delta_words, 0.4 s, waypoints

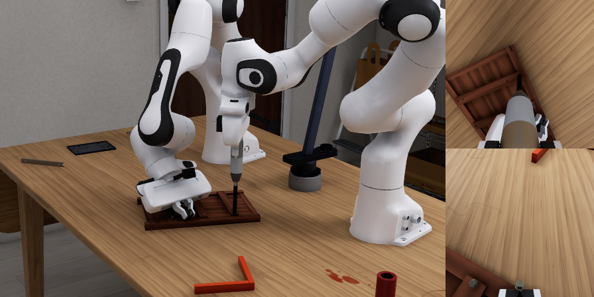R -80 737 1726, 50 62 -61, -77 0 -63, 2. L 46 564 1755, 0 100 0, -19 0 -98, 32. Camera 774, 0 31 95, 100 -2 0

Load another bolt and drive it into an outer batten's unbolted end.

R close 2 L up 1 close 32
